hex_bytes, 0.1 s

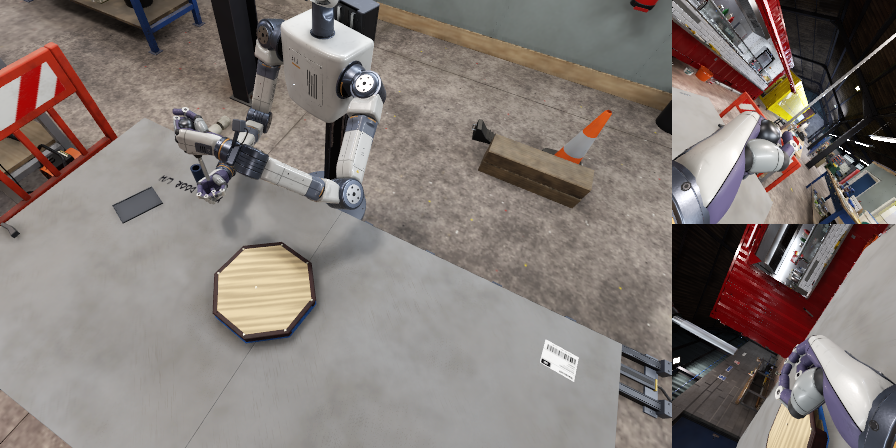R -333 865 638, 46 -20 -87, -89 -2 -46, 0, tips 18 41 106, 19 54 107, 6 45 63, -10 43 56, -22 42 51. L -363 595 704, -49 -8 87, 85 14 50, 0, tips 36 -63 103, 20 -36 70, 5 -34 70, -9 -31 65, -21 -29 64. Base. Camera 1048, 4 84 54, 100 -5 0

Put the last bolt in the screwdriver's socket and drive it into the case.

800800800800800800FFF8008008008008008008008008008008008008008008007687D57F48CF7FC811FFF800800800800800800800800800800800800800800800800800800
